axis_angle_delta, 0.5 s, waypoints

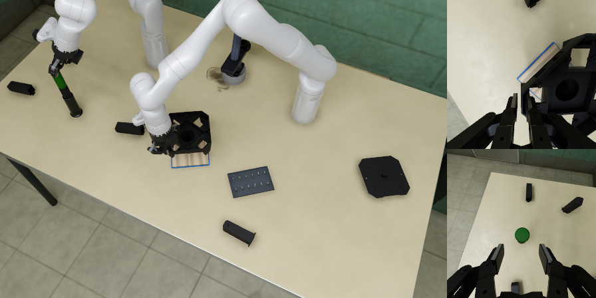R 436 -442 1035, 9 -50 -86, -98 -18 0, 58. L 490 -19 894, -7 2 -100, -97 24 8, 13. Camera 1017 433 1987, -47 -22 -85, -43 90 1

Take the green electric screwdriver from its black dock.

right position: 0.0 0.0 0.0
left position: 0.1 0.0 1.9; rotation: 0.91 0.35 0.21 0.1; gripper: 1.3
